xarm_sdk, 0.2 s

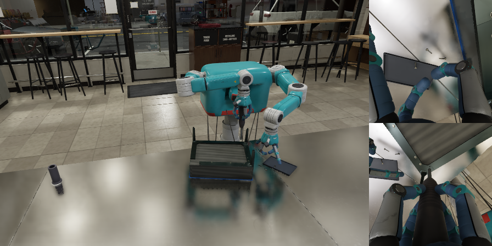R 393 -85 246, -3 3 -100, -100 2 3, 25, tips 0 -19 122, 18 0 122, 0 19 122, -20 0 122. L 542 6 97, -1 0 -100, 14 -99 0, 7, tips 0 11 111, 96 0 109, 0 -10 111, -96 0 108. Base. Camera 1484 -544 793, -89 12 -45, 15 99 -3
right.set_servo_cartesian([392.9, -84.9, 246.0, 178.5, 1.6, -91.4])
right.set_gripper_position(170)
right.move_thumb(0.0, -19.3, 122.4)
right.move_index(18.2, 0.0, 122.3)
right.move_middle(0.0, 19.3, 122.3)
right.move_ring(-19.5, 0.0, 122.3)
left.set_servo_cartesian([541.8, 5.7, 97.0, -179.9, 0.3, 8.2])
left.set_gripper_position(50)
left.move_thumb(0.0, 10.6, 111.3)
left.move_index(95.8, 0.0, 108.8)
left.move_middle(0.0, -10.3, 110.8)
left.move_ring(-95.9, 0.0, 108.3)
base.move(0.0, 0.0, 0.0)

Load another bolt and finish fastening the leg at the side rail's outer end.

right.set_servo_cartesian([392.9, -84.6, 247.3, 178.5, 1.7, -91.4])
right.set_gripper_position(69)
right.move_thumb(-1.0, 4.7, 108.4)
right.move_index(-14.8, 2.0, 96.3)
right.move_middle(-4.0, -16.7, 94.3)
right.move_ring(15.5, 2.0, 97.3)
left.set_servo_cartesian([542.4, 3.4, 62.4, -180.0, 0.3, 9.5])
left.set_gripper_position(53)
left.move_thumb(0.0, 10.7, 111.5)
left.move_index(96.1, 0.0, 108.6)
left.move_middle(0.0, -10.8, 111.2)
left.move_ring(-95.6, 0.0, 108.5)
base.move(0.1, 0.0, 0.0)
